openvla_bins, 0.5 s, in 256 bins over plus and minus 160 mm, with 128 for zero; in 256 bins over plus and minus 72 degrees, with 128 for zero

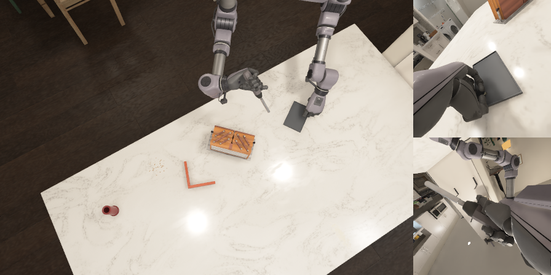R 208 -176 1034, 60 50 -63, 73 -65 18, 0, tips 65 96 78, 20 33 76, 5 29 63, -10 28 59, -27 39 71. L 516 -135 1455, 0 29 96, 32 -91 27, 1, tips 15 -35 108, 22 -58 109, 5 -44 74, -11 -40 66, -27 -37 59. Base. Camera 1358, 0 -29 -96

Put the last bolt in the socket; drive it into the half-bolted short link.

128 128 128 128 128 128 0 128 128 128 128 128 128 128 128 128 128 128 128 128 128 128 127 130 128 128 128 128 2 128 128 128 128 128 128 128 128 128 128 128 128 128 128 128 128 128 128
